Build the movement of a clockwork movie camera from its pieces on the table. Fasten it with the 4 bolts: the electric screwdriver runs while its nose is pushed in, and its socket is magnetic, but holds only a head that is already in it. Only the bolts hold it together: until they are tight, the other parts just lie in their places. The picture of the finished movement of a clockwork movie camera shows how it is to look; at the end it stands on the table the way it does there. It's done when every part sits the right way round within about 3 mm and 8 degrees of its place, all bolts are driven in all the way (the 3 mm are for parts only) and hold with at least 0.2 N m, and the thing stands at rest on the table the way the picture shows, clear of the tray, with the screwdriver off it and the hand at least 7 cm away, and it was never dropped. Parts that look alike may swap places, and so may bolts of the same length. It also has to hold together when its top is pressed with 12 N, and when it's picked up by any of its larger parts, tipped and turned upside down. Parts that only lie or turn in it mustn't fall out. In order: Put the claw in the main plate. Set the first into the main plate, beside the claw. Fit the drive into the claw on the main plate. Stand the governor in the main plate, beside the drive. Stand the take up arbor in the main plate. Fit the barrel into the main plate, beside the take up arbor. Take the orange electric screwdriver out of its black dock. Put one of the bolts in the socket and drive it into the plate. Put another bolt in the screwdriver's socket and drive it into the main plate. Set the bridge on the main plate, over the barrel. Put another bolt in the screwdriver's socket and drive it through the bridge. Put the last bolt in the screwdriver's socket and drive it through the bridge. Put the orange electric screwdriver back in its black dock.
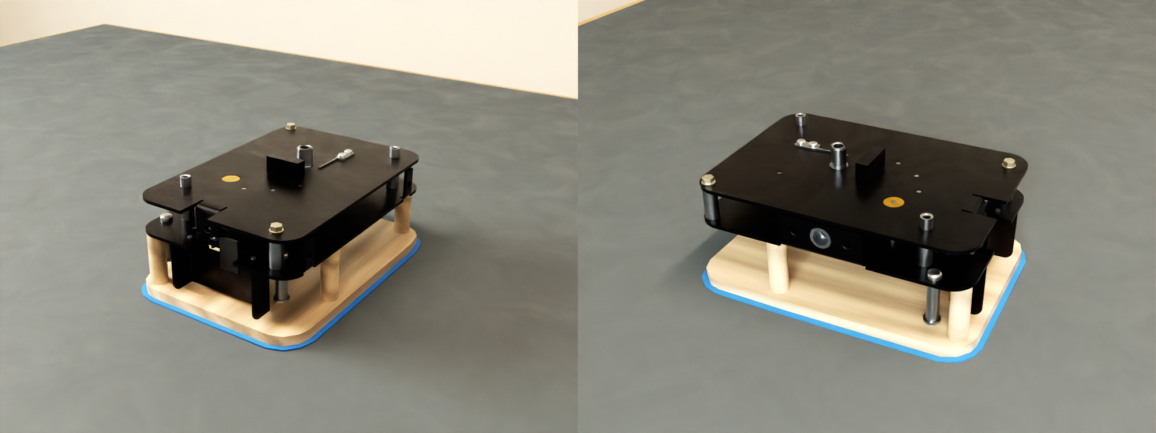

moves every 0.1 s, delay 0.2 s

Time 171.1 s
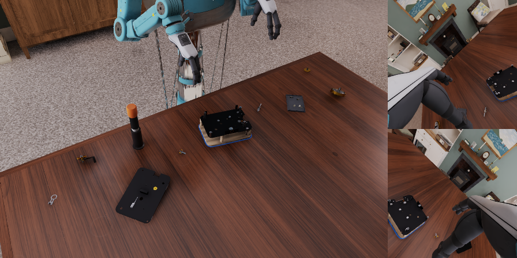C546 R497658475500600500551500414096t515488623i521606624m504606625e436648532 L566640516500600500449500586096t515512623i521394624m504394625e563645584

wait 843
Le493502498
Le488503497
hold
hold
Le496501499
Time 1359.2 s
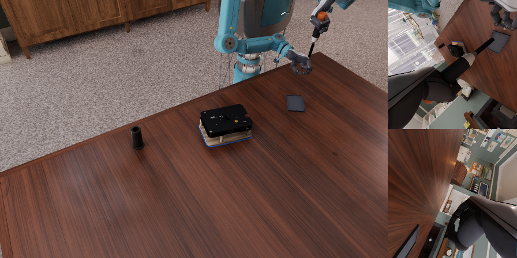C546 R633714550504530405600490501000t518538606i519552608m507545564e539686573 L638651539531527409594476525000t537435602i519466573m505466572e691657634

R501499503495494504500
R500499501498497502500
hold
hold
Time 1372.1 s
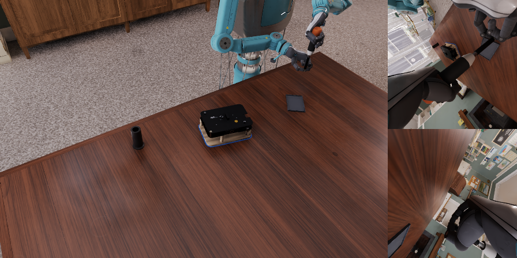C546 R634711552511523403599498511000t518538606i519552608m507544564e535689579 L639668540537528411592476531000t537435602i519466573m505466572e689666639

R499500500 Lt497494496
hold
hold
R500500500
hold
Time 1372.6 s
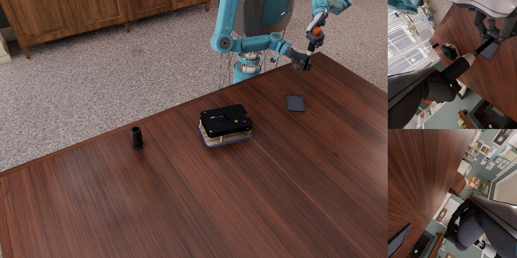C546 R634711552511523403599498511000t518538606i519552608m507544564e535689579 L639668540537528411592476531000t537435602i519466573m505466572e689666639

hold
R500501500 Lm502491481
R500502501
R500502501
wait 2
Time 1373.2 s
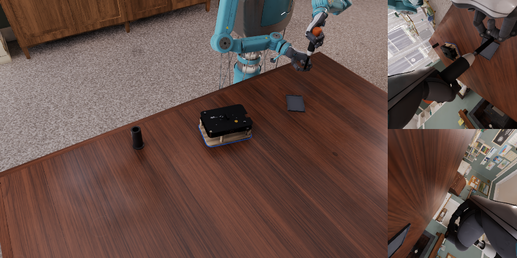C546 R634711552511523403599498511000t518538606i519552608m507544564e535689579 L639668540537527411592476531000t537435602i520466573m506466572e689667639

Lt497495497m501491480
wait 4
Re492527577 Lm500491480
hold
hold
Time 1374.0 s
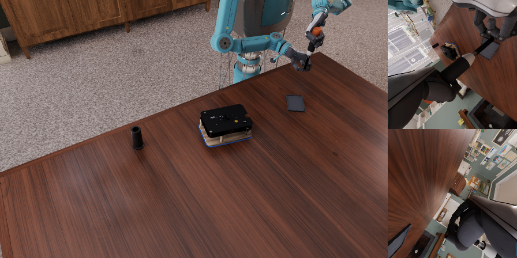C546 R635711552512524404599497512000t518538607i520552608m507544564e534693587 L639668539537527411592476531000t537435602i519466573m506466572e689666639

R498501498t500502499i500499499
Rt500499500i500499500
Ri500501500
Rt500497500i500502500 L500499501
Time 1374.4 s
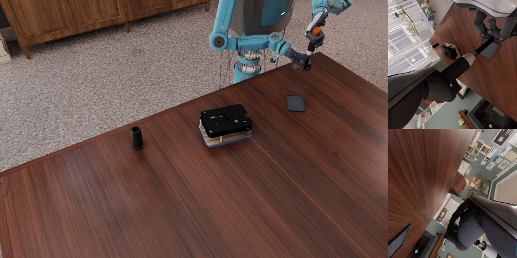C546 R634712552511523403599498511000t517538606i519552608m507544564e533696598 L639668539537528411592476531000t537435602i519466573m505466572e689667639

Ri500503500 Li502487482
Rt500493502i499508500m500499503
Rt500495500i499508500m500500506
Rt500497500m500499507
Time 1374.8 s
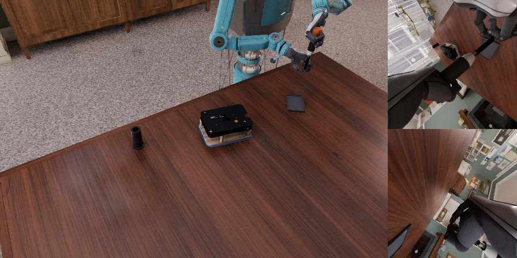C546 R634712552511523403599498511000t517535607i519555608m507544564e533696598 L639668539537528411592476531000t537435602i519466573m505466572e689667639

Rt500500499i499503500m500500506
Rm500500505
Lm501491481
hold
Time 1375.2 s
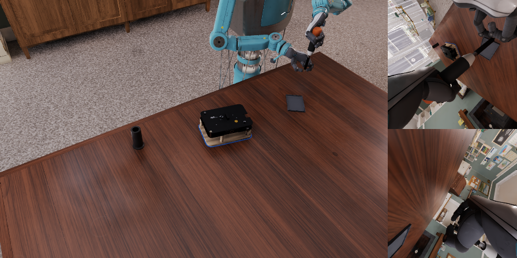C546 R634711552511523403599498511006t517532606i518562608m507544572e533696598 L639668539537528411592476531000t537435602i519466573m505466572e689667639

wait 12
Li503487483
Lm502491481
hold
hold
R499499503 L502499501
R498498509 L508499501
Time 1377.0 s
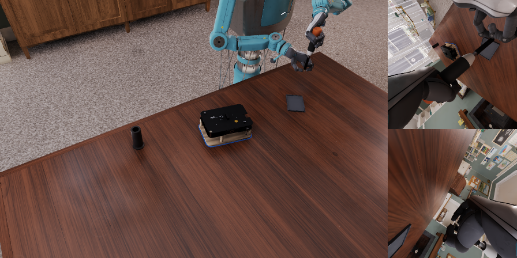C546 R634711552511523403599498511006t517532606i518562608m507544574e533696598 L639668539537528411592476531000t537435602i519466573m506466572e689667639

R497495515501501500500 L516499502t497494497m501491480
R495491518503502499500 L526499502500499500500
R492485511505504498500 L534499503
R489479494509507496500 L540499504501499500500
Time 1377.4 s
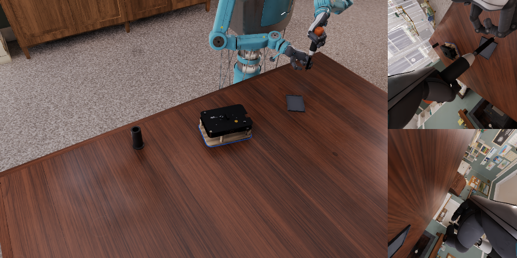C546 R633710556510524404599498510006t517532606i518562608m507544574e532696602 L644668540537528411592476531000t537435602i519466573m506466572e693665642

R487476479512510495500 L534499509501498501500
R486477473513510494500 L513499519500497501500
R486479474513510493500 L488499524500496500500i503488482m500491480
R485481476513510493500 L469500519
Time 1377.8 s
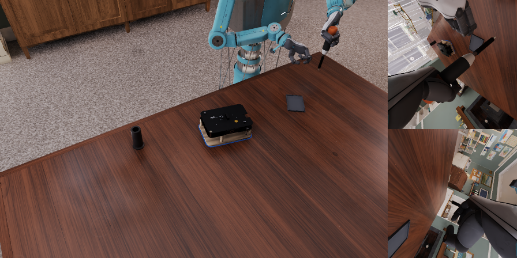C546 R628702553502538407600491498006t517532606i518562608m507544574e532696600 L658668543539528412591477534000t537435602i519466573m506466572e700664650

R485484477513510493500e504498488 L461500511
R485487478513510493500 L463500507501499500500
R485489479512510492500 L471499505
R486491481512509492500 L480499504
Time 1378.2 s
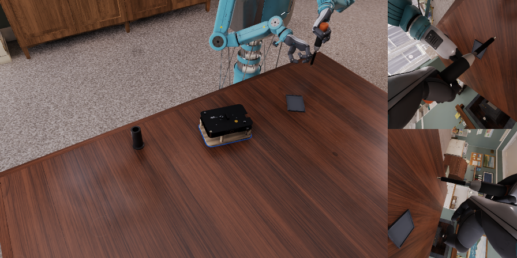C546 R621695542494556417597483481006t517532606i518562608m507544574e534695595 L646668550542527413590476536000t537435602i520466573m505466572e693670647

R487493482512509492500 L488499502
R487493482512509491500 L494499501
R488493484512509491500
R488493486512509491500
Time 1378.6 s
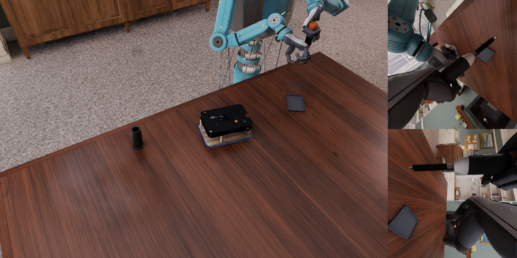C546 R615692535491571430590476464006t517532606i518562608m507544574e536695593 L638668552543527414590476537000t537435602i520466573m505466572e689671645

R489492487512509491500
R490492487512509490500
R490493488512508490500
R490495490512508490500
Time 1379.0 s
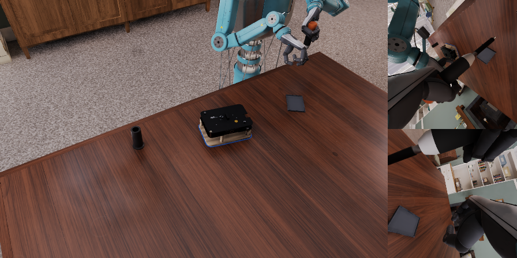C546 R610689529494584445581472448006t517532606i518562608m507544574e539695591 L638668552542527414590476537000t537435602i520466573m505466572e689671645

R490499491512508490500 Lm501491481
R491503493512508490500
R492506494511507489500 Li502488482
R493511495511506489500
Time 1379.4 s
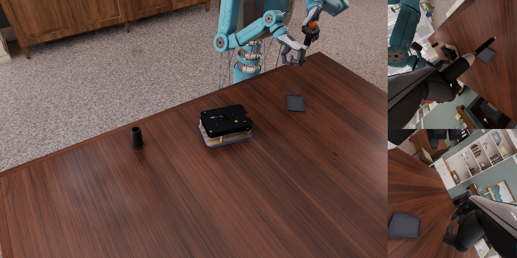C546 R606688525502593462569471434006t517532606i518562608m507544574e542695590 L638668552542527414590476537000t537435602i520466573m505466572e689671645

R494512497510505491500
R496509498507504494500
R497506499505503496500
R498503499
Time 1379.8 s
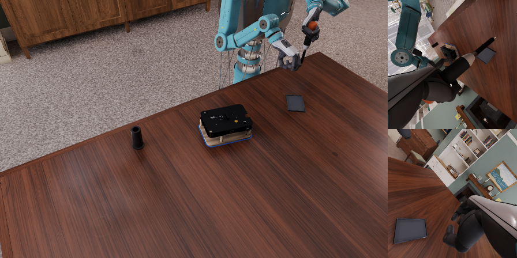C546 R604692524513596476559473424006t517532606i518562608m507544574e542696594 L638668552542527414590476537000t537435602i519466573m505466572e689671645

hold
Lt497495497
hold
hold
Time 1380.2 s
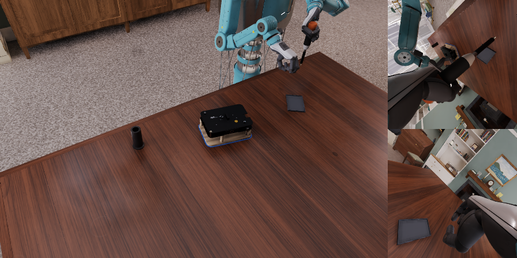C546 R603694524515597479557474422006t517532606i518562608m507544574e542696594 L638668552543527414590476537000t537435602i519466573m505466572e689671645

hold
B500499500
B500493500
B500483500
B500473500
B500464500
B501457500
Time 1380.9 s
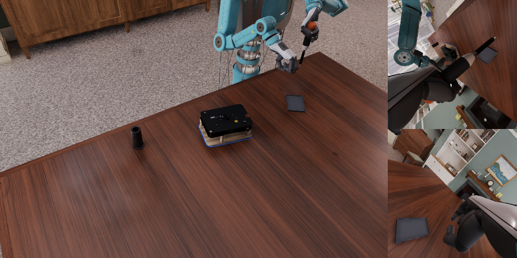C546 R600694521515597479557474422006t517532606i518562608m507544574e537696590 L634667549542527414590476537000t537435602i519466573m505466572e684671641

B501450500
B500444500
B500439500
B500436500
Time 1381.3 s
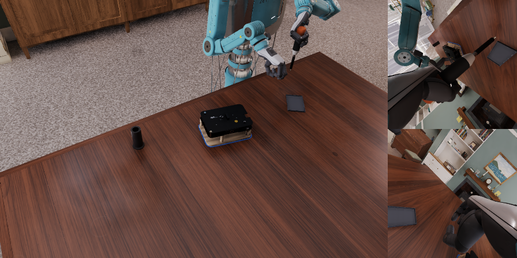C546 R583694509515597479557474422006t517532606i518562608m507544574e519696577 L618668537542527414590476537000t537435602i519466573m505466572e666671628

Li503488482 B501435501
B501434501
B500435500
B500438500
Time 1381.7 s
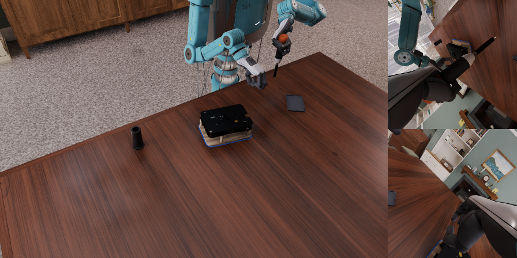C546 R560694491515597479557474422006t517532606i518562608m507544574e496696559 L594667519543527414590476537000t537435602i519466573m505466572e642671610

B501442500
B501447500
B500454500
B500461500
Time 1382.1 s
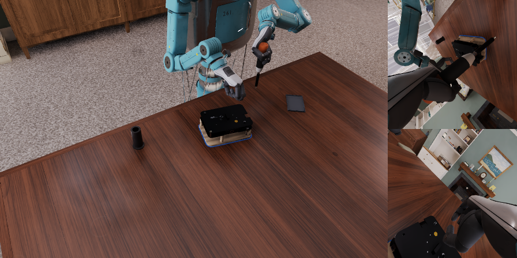C546 R538694475515597479557474422006t517532606i518562608m507544574e474696543 L572668503543527414590476537000t537435602i519466573m505466572e621671594

B500470500
B500479500
B500488500
hold
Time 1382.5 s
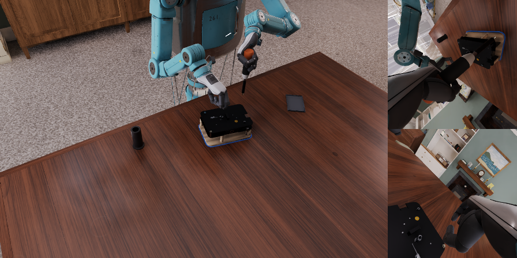C546 R524694465516597479557474422006t517532606i518562608m507544574e463696535 L559668493543527414590476537000t537435602i519466573m505466572e609671586

hold
hold
Lm501491480
hold
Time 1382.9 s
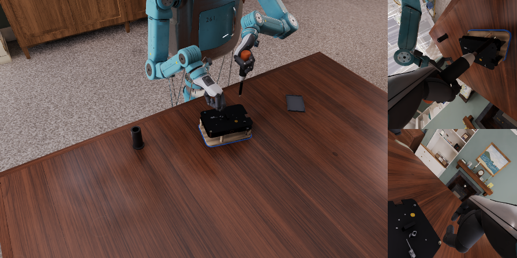C546 R523694464515597479557474422006t517532606i518562608m507544574e462696534 L558668492543527414590476537000t537435602i519466573m505466572e609671585

hold
hold
hold
hold
hold
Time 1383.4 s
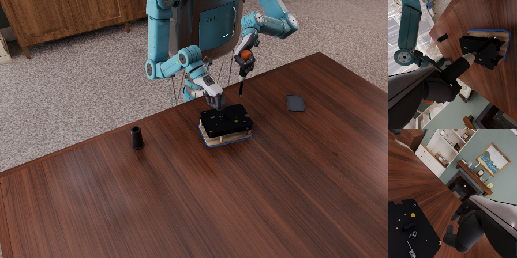C546 R523694464515597479557474422006t517532606i518562608m507544574e462696534 L558668492543527414590476537000t537435602i519466573m505466572e609671585

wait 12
Lt498495497
hold
hold
hold
hold
hold
Li502487483
hold
hold
hold
Lt497495498
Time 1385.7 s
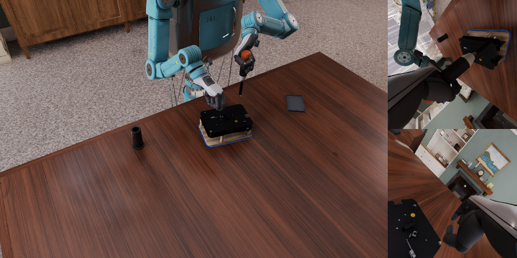C546 R523694464515597479557474422006t517532606i518562608m507544574e462696534 L558668492543527414590476537000t537435602i519466573m506466572e609671585

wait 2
L500498499
L500494494
L500489487
L499484480t496495497
L499482477
L499490479
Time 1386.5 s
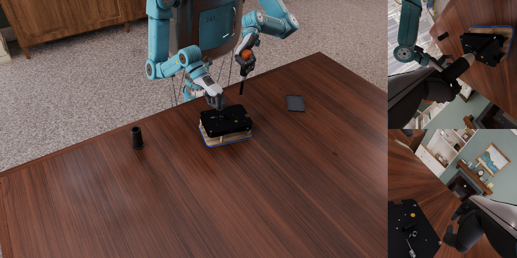C546 R523694464515597479557474422006t517532606i518562608m507544574e462696534 L558663487543527414590476537000t537435602i519466573m506466572e608668580

L500500484500500501500
L500510492t497495497
L500516499
L500516501
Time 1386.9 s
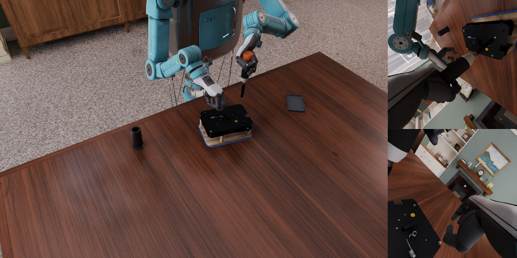C546 R523694464515597479557474422006t517532606i518562608m507544574e462696534 L558663480543527414590477537000t536435602i519466573m506466572e605666577

L500511501
Lt497495497m501491481
L500501500i503488482
hold
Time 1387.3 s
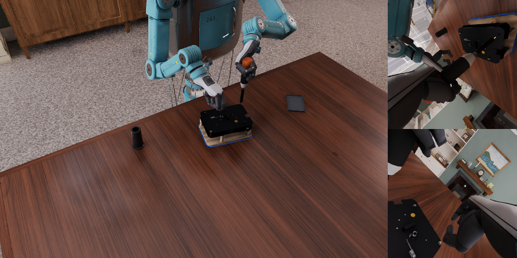C546 R523694464515597479557474422006t517532606i518562608m507544574e462696534 L558668480543527414590477537000t536435602i519466573m506466572e605668579

hold
hold
hold
hold
hold
hold
hold
hold
hold
hold
Lt498495497
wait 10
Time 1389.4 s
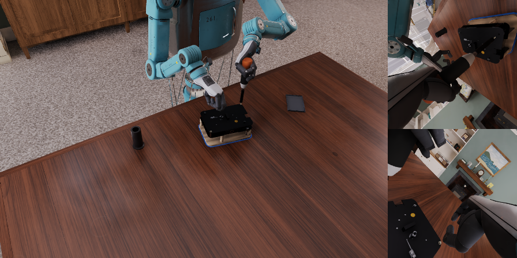C546 R523694464515597479557474422006t517532606i518562608m507544574e462696534 L558668480543527414590477537000t537435602i520466573m506466572e605668579

Lm500491480
hold
hold
hold
hold
hold
hold
Li502487482
Lt497495497
Lm501491481
hold
hold
hold
Lt497496498
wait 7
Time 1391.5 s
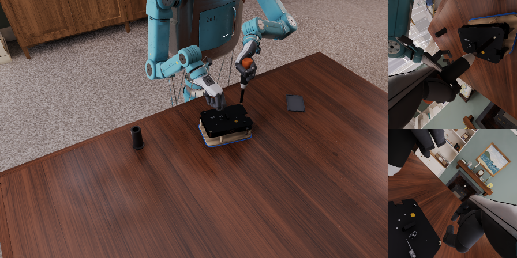C546 R523694464515597479557474422006t517532606i518562608m507544574e462696534 L558668480543527414590477537000t537435602i519466573m505466572e605668579

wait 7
Lm502491480
Li503488482
hold
hold
hold
Lm501491480
hold
hold
hold
hold
L500500501
L501500502m500491480
L501501502
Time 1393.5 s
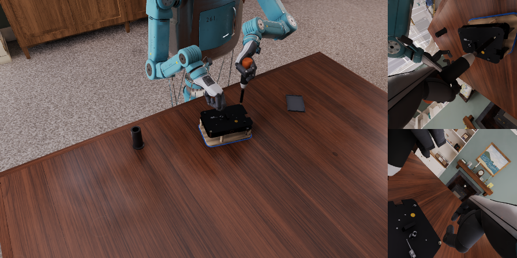C546 R523694464515597479557474422006t517532606i518562608m507544574e462696534 L558668480543527414590477537000t537435602i519466573m506466572e605668579

L501503501t497495498
L500504500
L500503500
L500503500
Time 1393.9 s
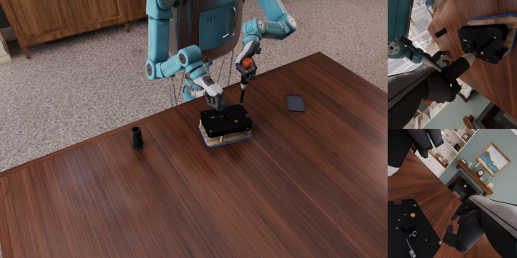C546 R523694464515597479557474422006t517532606i518562608m507544574e462696534 L558669480543527414590477537000t537435602i519466573m505466572e605669580

L500503500
L500503500
L499503501
L499503501
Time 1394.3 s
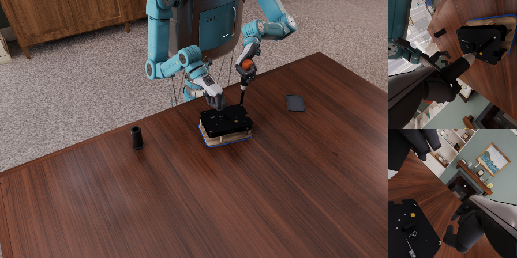C546 R523694464515597479557474422006t517532606i518562608m507544574e462696534 L558671480543527414590477537000t537435602i519466573m505466572e605670580

hold
L500500500t496494496
L500500500m501491481
hold
Lt497494497
hold
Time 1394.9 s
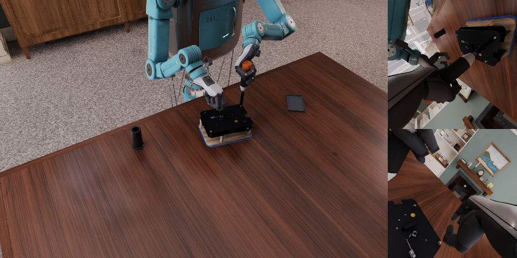C546 R523694464515597479557474422006t517532606i518562608m507544574e462696534 L558672480543527414590477537000t537435602i519466573m505466572e605670580

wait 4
L499500500
hold
L500500500i502487483
hold
L501500501t497494496
hold
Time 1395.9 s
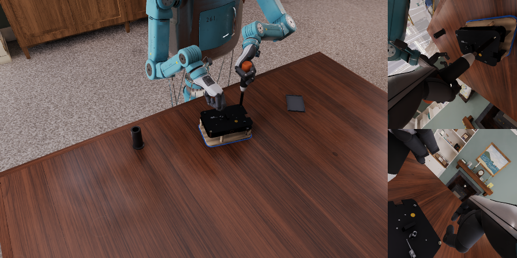C546 R523694464515597479557474422006t517532606i518562608m507544574e462696534 L558672480543527414590477537000t537435602i519466573m505466572e605670580

hold
Le502497498
hold
hold
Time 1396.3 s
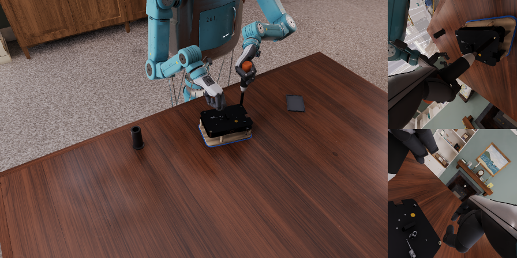C546 R523694464515597479557474422006t517532606i518562608m507544574e462696534 L558672480543527414590477537000t537434601i519466573m505466572e605670580

hold
hold
hold
hold
Li503488482
Lt497495497
hold
hold
hold
hold
hold
Lt498495498
hold
hold
Lt497495497
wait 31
Lm502491480
hold
hold
Lt496495497m501491480
hold
hold
hold
hold
hold
L500500500
L500502500
L499504500m500491480
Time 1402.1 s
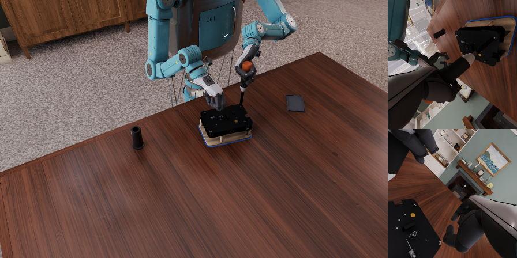C546 R523694464515597479557474422006t517532606i518562608m507544574e462696534 L558672480543527414590477537000t537435601i520466573m506466572e605670580

L500505500
L500505500t497496498
L500507500i502487483
hold
